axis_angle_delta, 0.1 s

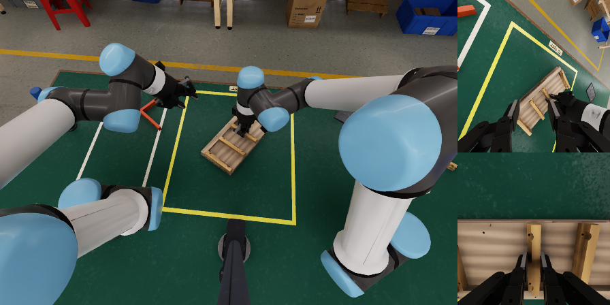R 428 -1 43, 0 0 -100, -85 53 0, 18. L 419 202 211, 34 -39 -86, 34 -79 50, 46. Camera -96 7 845, 47 5 -88, 11 -99 0

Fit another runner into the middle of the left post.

right position: 0.0 0.0 -0.2; rotation: -0.14 0.95 0.28 0.1; gripper: 3.3
